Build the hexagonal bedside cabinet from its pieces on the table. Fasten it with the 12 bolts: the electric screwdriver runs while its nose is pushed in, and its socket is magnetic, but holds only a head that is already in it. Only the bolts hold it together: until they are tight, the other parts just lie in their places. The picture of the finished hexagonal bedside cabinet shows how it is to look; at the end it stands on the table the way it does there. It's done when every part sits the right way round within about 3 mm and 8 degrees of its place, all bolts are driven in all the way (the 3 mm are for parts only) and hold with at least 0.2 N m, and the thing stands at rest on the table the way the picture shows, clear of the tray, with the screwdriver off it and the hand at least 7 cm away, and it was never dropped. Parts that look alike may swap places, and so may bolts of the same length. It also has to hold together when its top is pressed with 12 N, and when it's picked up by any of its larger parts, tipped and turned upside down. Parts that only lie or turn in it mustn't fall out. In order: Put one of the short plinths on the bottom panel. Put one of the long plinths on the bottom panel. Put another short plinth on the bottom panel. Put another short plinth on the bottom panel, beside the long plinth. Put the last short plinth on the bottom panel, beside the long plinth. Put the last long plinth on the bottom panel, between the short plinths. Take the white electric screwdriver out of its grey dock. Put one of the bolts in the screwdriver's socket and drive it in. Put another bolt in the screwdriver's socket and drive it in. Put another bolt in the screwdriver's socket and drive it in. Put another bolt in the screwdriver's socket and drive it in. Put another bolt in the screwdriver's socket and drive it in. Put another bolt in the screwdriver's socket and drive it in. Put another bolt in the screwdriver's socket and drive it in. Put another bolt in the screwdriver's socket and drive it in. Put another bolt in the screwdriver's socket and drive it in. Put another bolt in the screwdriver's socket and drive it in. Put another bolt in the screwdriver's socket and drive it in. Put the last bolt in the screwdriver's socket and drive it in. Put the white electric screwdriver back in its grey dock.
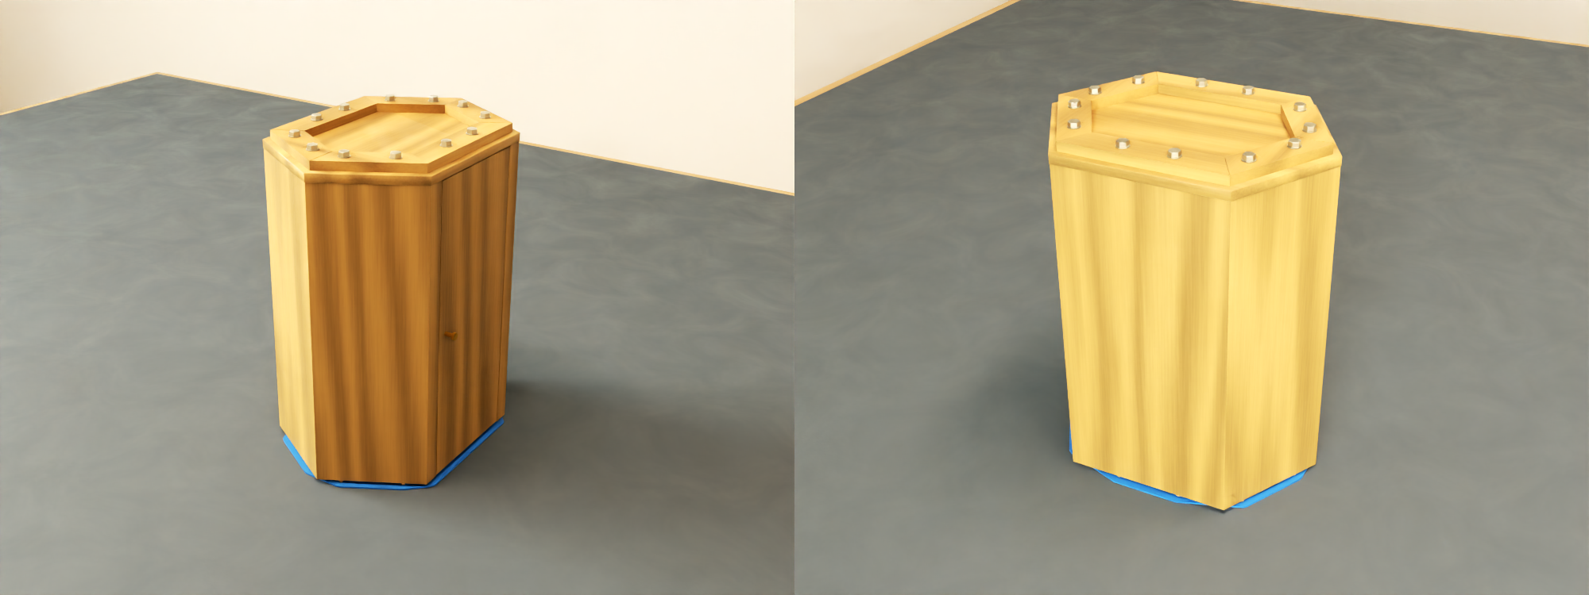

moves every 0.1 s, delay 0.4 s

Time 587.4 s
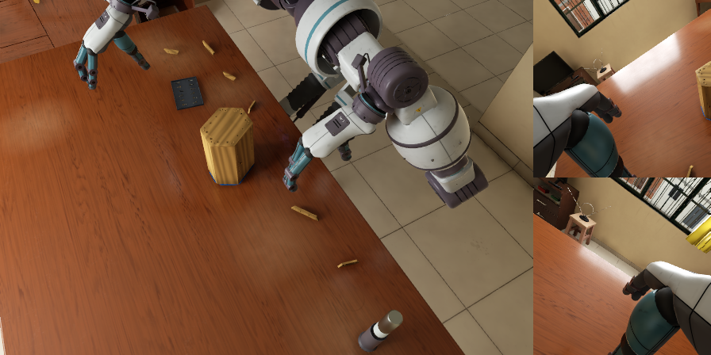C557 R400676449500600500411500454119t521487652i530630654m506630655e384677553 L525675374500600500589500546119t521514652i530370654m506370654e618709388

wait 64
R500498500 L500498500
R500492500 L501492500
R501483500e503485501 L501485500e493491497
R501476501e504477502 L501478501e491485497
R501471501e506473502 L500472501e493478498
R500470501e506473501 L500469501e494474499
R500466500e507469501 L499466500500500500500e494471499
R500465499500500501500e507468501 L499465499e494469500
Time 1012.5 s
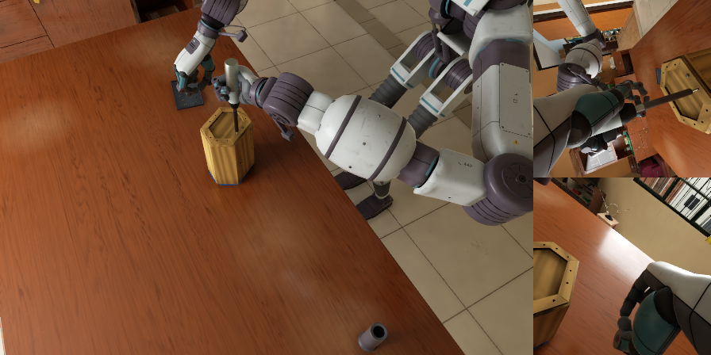C557 R447705464500600500416500446000t524547633i527570635m508553592e476681590 L461671422408540503495496400000t584382597i531452596m507458580e609660350

R494507519501520500500 L500500500
R494508519501521500500e500503498 L501500500
R495509519501521500500
R495508518501520501500
R494509518501520500500 L500499500
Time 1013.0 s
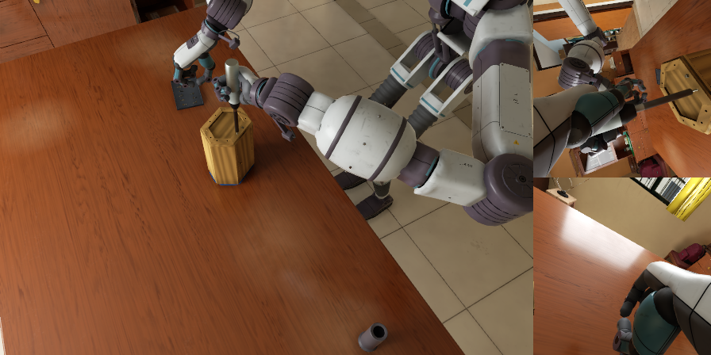C557 R443709474500600500402500479000t524546633i527571636m508554593e477684592 L461671422408540503495496400000t584382597i531452596m507458580e609660350

R494510518501520500500 L499500500
R494510518501520500500e500500497 L499500499
R494510518502520500500e495488500
R494510518501520500500e489470503 L501499499
R496511517501520500500e487460505 L502500501
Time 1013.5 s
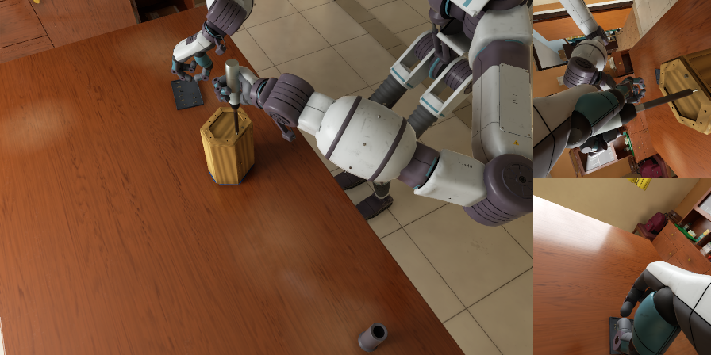C557 R440713485500600500402500519000t524546633i527571636m508554593e478688591 L461671422408540503495496400000t584382597i531452596m507458580e609661350

R496510517501521500500e487457503
R496511517501521500500e490463500 L500499502
R495513517501520500500e492470499
R495513516500520500500e493475497 L499500500
R496515515500520499500e494481495
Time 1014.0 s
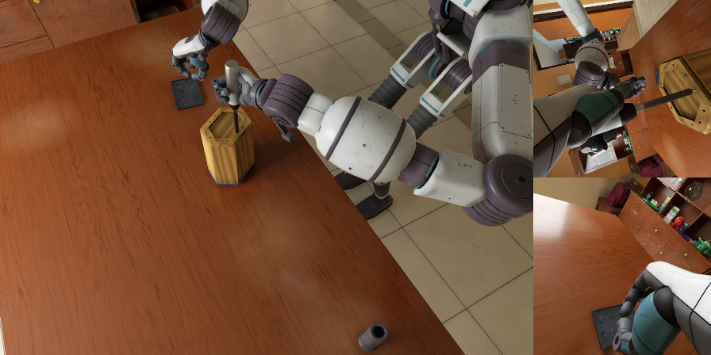C557 R438719493499600501413499549000t524546633i527571636m508554593e475678592 L461672422408540503495496400000t584382597i531452596m507458580e609661350

R496515514500520499500e495485494
R496515513500520500500e496489493 L501499500
R496518513501520500500e497492492
R497519512501520500500e497491491
R497519510500520500500e496488489
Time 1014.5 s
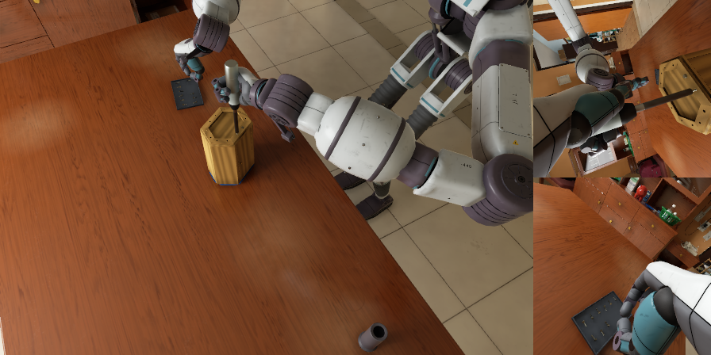C557 R435726501499600502436498577000t524546633i527571636m508554593e471664591 L461672422408540503495496400000t584382597i531452596m507458580e609661350

R498519508500520500500e495489488
R498519506500519500500e496493487
R498519504500517499500e496495487
R499517503500514499500e497494487
R500515502500511500500e497495489
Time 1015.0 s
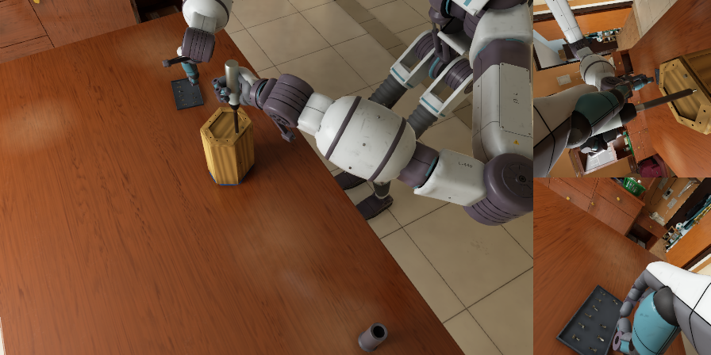C557 R433735508500600502468498595000t524546633i527571636m508554593e469658588 L461672422408540503495496400000t584382597i531452596m507458580e609660350

R500508500500507500500e498493492
R501506500
hold
R500501500500500500500
hold
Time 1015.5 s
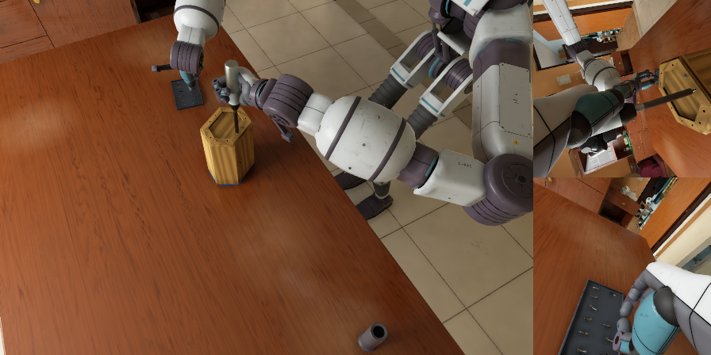C557 R433744509500600502496498600000t524546633i527571636m508554593e468655581 L461672422408540503495496400000t584382597i531452596m507458580e609660350

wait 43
L500501500
L500504500
L500507500
L500508500
L500508500
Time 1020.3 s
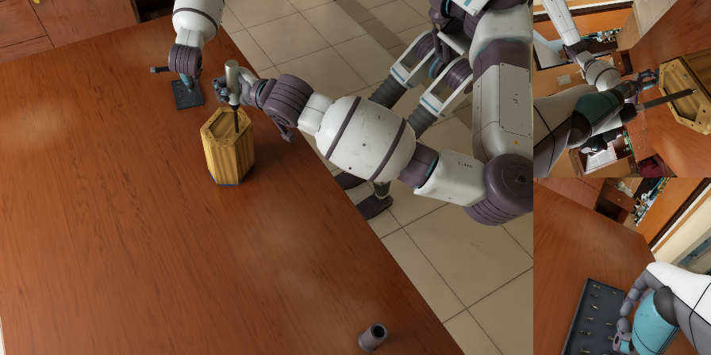C557 R433746509501600502498498600000t524546633i527571636m508554593e467654580 L461672422408540503495496400000t584382597i531452596m507458580e609660350

L500505500
Li500500493
hold
hold
hold
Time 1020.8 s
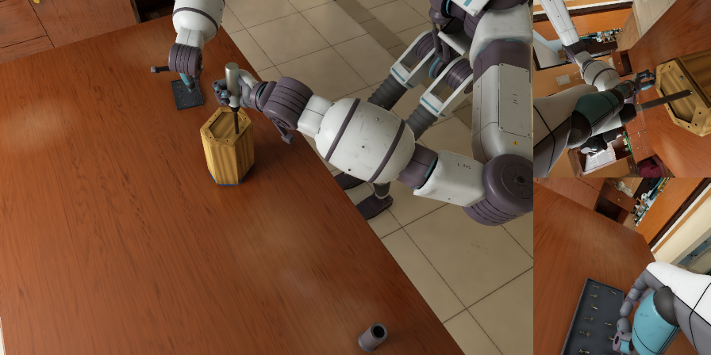C557 R433745510501600502498498600000t524546633i527571636m508554593e467654580 L461674422409540503495495400000t583382597i531452596m507458579e609661351

hold
hold
hold
Le500517503
L500504500
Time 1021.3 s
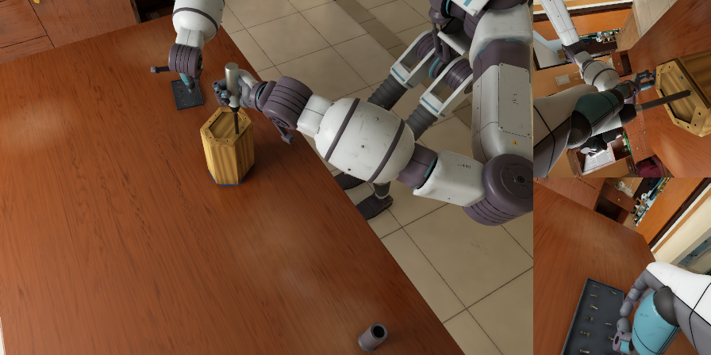C557 R433746510501600502498498600000t524546633i527571636m508554593e467654580 L461674422409541503495495400000t583382597i531452595m507458579e609661351

R498504500500499500500
R496507500500497500500
R495514501500496500500
R494518500500495500500e500504496 L500505500
R495518500500496500500
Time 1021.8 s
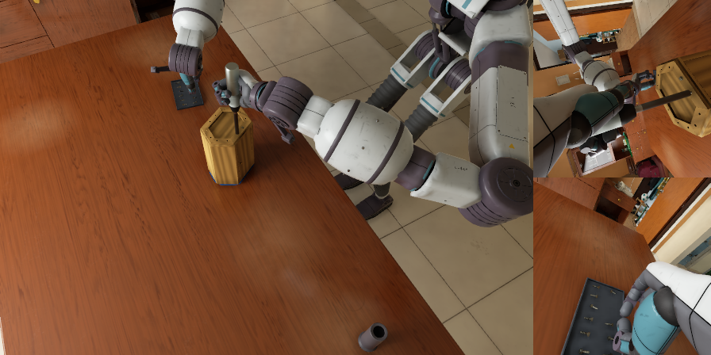C557 R433746510501600502498498600000t524546633i527571636m508554593e467655580 L461675422409541503495496400000t583382597i531452595m507458579e609665351

R496514499
R498509500
R499505500 L500504501
hold
L500505500
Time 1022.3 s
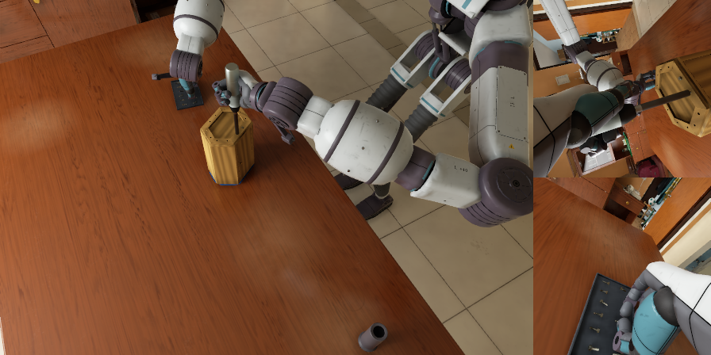C557 R430752510501600502492498600000t524546633i527571636m508554593e467656579 L461674422409541503495496400000t583382597i531452595m507458579e609665351

Li501500493
hold
hold
hold
hold
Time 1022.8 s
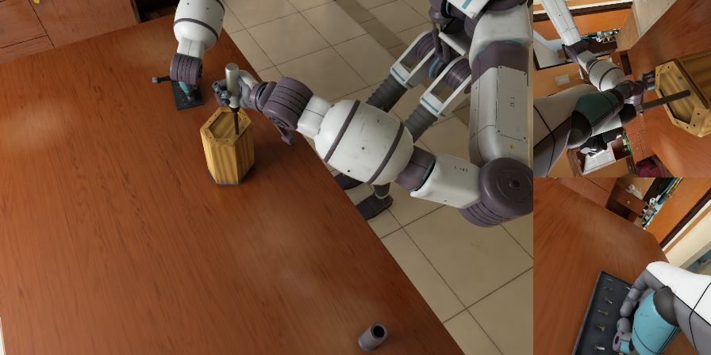C557 R430755510500600502492498600000t524546633i527571635m508554593e467658578 L461675422409541503495495400000t583382597i531452595m507458579e609665351

Ri500501500 L500505501
R499502499
hold
R500502500t500503500i500497501 Lm500496493
R500502500t500505500i500496501
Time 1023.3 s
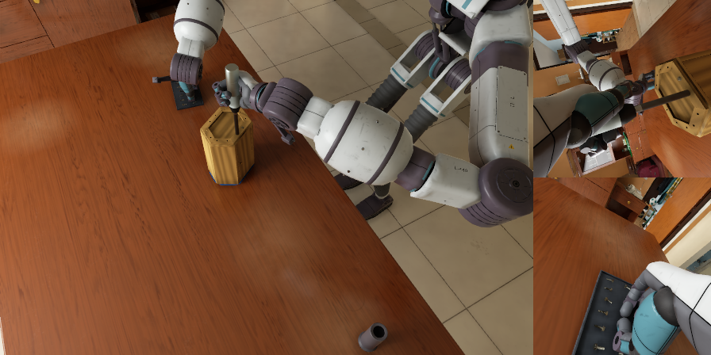C557 R430755510500600502492498600000t524546633i527571635m508554593e467658578 L461675422409541503495496400000t583382597i531452595m507458579e609665351

Ri500496501
Rt500499500i500500501 L500505500
Rt500501499i500498499m500500499 Lm501496493
Rt501504498i501496498m500499496
Rt501505498
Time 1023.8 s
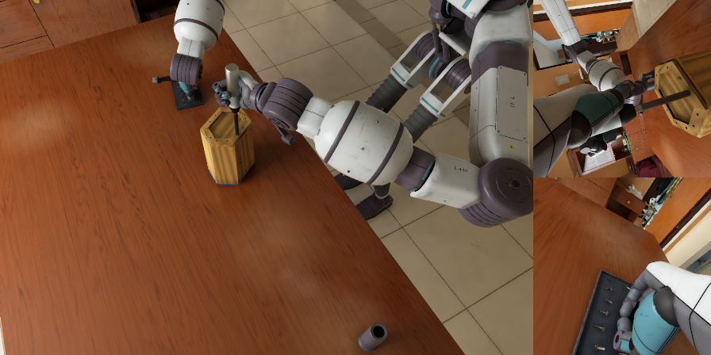C557 R430755510500600502492498600000t524548633i527568635m508555593e467658578 L461675422409541503495495400000t583382597i531453595m507458579e609665351

Rm500500496
Rm500500496
Rt500502499i500498499m500500496 L499505500
R499503500m500500496 Li500499492m500495492
hold
